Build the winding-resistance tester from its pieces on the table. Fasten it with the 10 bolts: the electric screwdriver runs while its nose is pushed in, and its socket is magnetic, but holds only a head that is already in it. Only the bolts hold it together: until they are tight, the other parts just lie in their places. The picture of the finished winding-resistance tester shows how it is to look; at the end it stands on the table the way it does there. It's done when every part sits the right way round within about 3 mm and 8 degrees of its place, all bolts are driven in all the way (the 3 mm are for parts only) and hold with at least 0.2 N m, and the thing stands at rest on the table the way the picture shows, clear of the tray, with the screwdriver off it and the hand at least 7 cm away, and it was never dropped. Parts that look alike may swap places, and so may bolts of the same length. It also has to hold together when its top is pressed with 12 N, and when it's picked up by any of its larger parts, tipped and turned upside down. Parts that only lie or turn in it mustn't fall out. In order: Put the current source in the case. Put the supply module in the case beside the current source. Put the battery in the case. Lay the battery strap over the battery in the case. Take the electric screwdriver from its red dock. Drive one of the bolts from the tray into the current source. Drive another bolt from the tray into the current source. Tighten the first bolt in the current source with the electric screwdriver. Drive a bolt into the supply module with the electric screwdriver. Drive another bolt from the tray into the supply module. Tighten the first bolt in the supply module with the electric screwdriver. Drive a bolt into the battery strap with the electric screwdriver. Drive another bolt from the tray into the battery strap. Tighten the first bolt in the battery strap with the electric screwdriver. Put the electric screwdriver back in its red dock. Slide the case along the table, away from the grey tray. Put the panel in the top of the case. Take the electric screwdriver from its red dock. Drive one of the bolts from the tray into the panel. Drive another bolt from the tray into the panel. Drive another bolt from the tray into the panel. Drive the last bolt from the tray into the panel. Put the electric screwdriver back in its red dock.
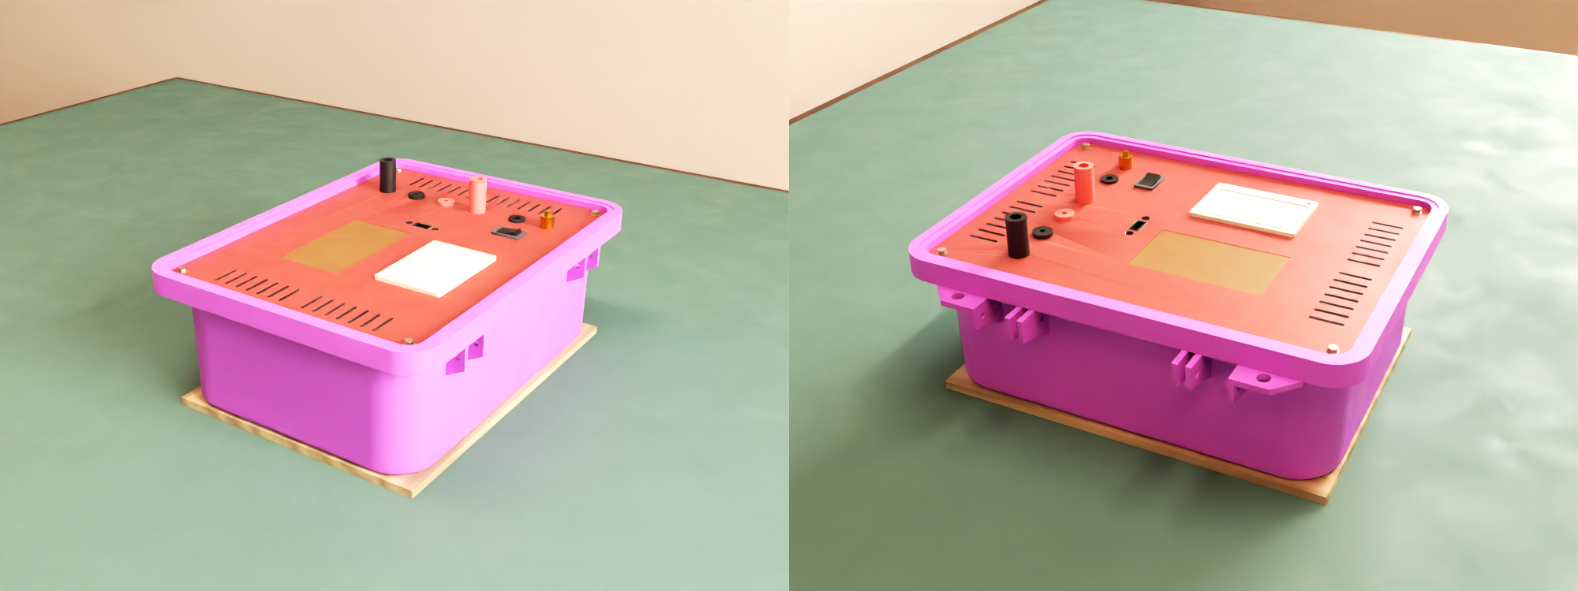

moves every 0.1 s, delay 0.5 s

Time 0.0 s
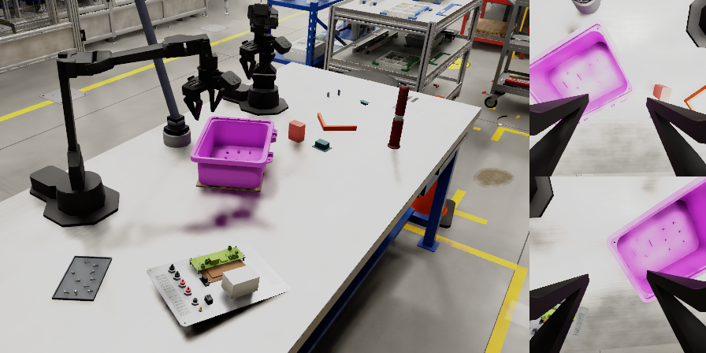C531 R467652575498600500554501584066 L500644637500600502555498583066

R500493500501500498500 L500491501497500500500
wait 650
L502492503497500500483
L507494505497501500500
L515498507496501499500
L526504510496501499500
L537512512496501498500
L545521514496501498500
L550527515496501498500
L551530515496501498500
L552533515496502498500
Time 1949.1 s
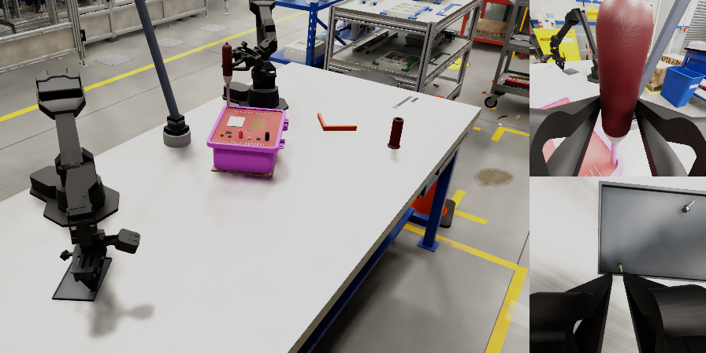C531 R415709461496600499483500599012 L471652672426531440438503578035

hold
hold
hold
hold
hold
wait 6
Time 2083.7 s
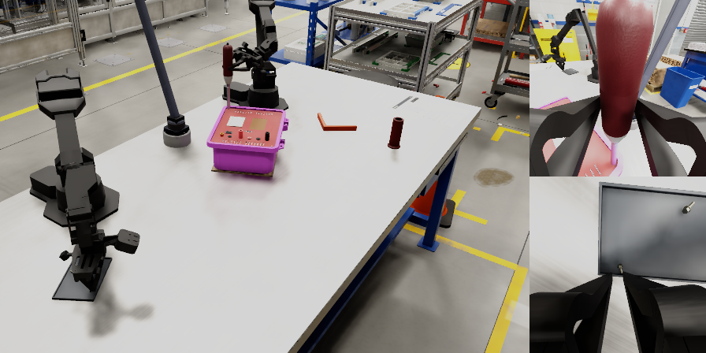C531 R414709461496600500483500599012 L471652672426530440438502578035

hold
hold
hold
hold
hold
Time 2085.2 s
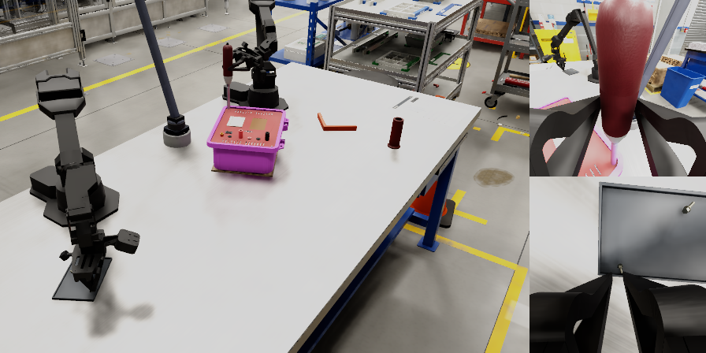C531 R414709461496600500483500599012 L471652672426530440438503578035

hold
hold
L498498501
L499498499
L499498498
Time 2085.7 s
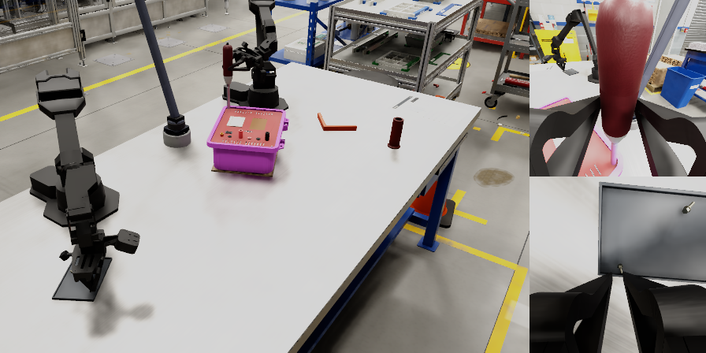C531 R414709461496600500483500599012 L471652672426530440438503578035

L499498497
hold
hold
hold
hold
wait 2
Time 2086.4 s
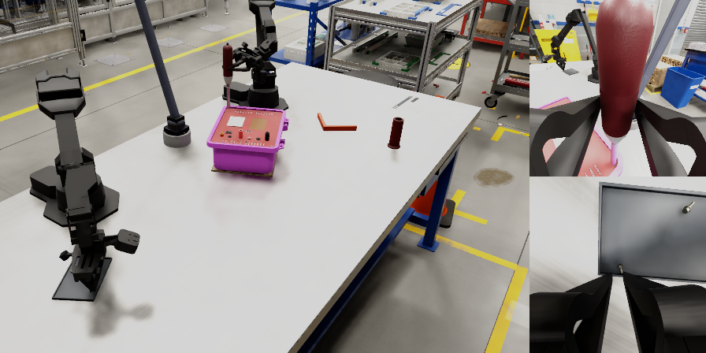C531 R414709461496600500483500599012 L471652672426530440437503578035

hold
hold
hold
hold
hold
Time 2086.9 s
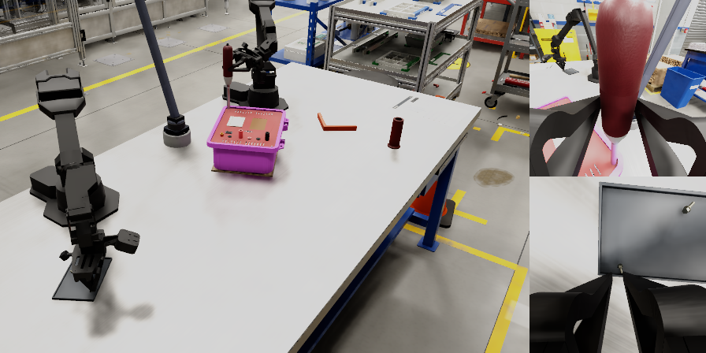C531 R414709461496600500483500599012 L471653672426530440437502578035

hold
hold
hold
hold
hold
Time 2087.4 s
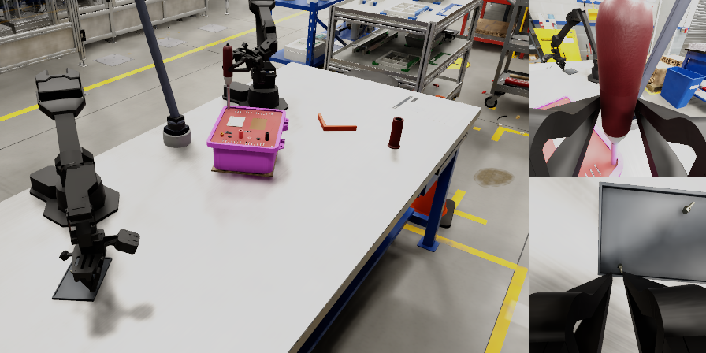C531 R414709461496600500483500599012 L471653672426530440438502578035

hold
hold
L499496499
hold
L499496500
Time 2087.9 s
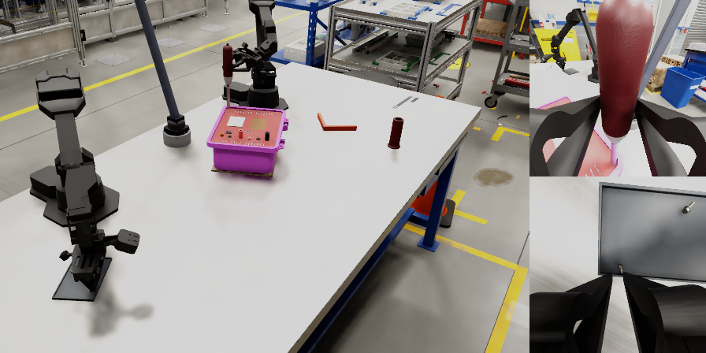C531 R414709461496600500483500599012 L471653672426530440438502578035

hold
L499497501
hold
hold
L499498501
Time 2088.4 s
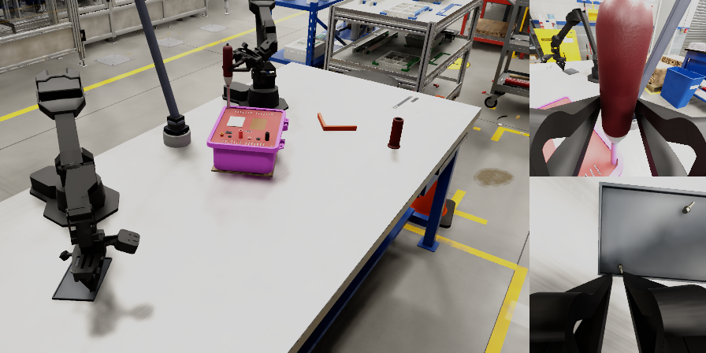C531 R414709461496600500483500599012 L471653672426530440438502578035

hold
L499498502
hold
hold
hold
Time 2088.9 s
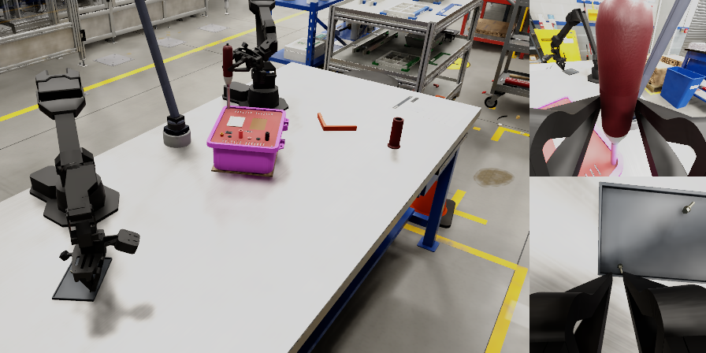C531 R414709461496600500483500599012 L471652672426530440438503578035

hold
hold
L500499501
hold
hold
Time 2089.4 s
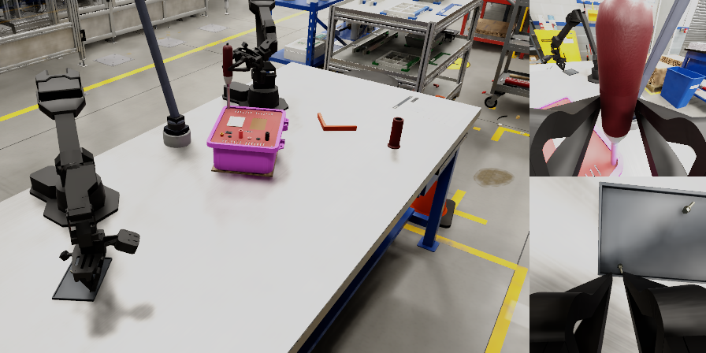C531 R414709461496600500483500599012 L471652672426530440438503578035

L500499501
hold
hold
hold
L500497499
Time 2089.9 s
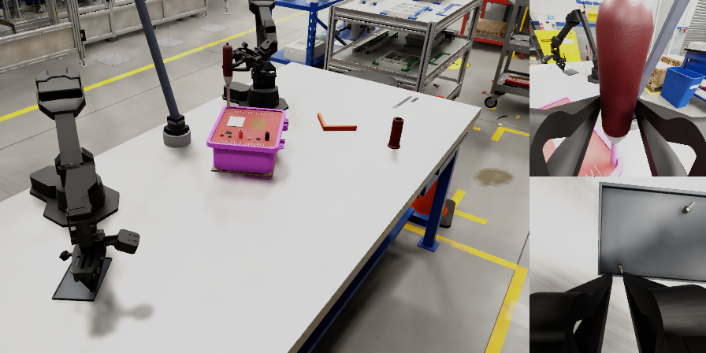C531 R414709461496600500483500599012 L471652672426530440438503578035

L500494498
L500492497
L500490496
L500489496
hold
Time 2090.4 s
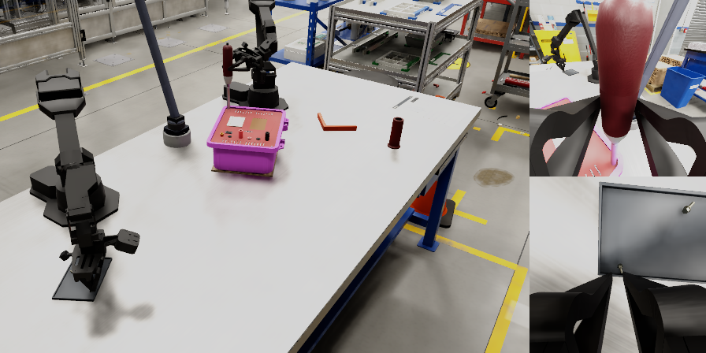C531 R414709461496600500483500599012 L471652672426530440438503578035

hold
hold
hold
hold
hold
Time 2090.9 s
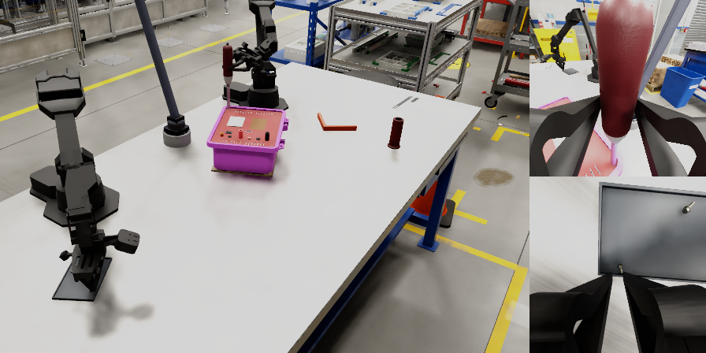C531 R414709461496600500483500599012 L471652672426531440438502578035

hold
hold
hold
hold
hold
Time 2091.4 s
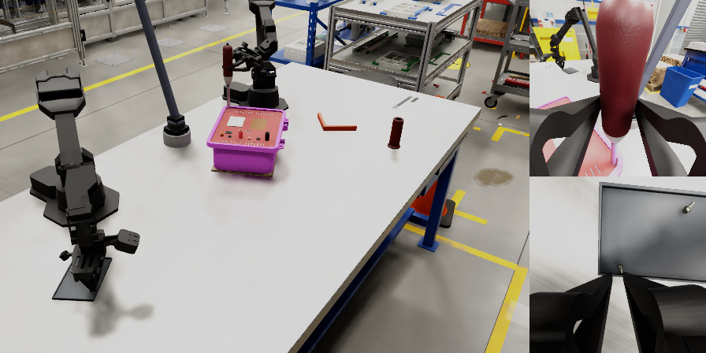C531 R414709461496600500483500599012 L471652672426531440438502578035

hold
hold
hold
hold
hold
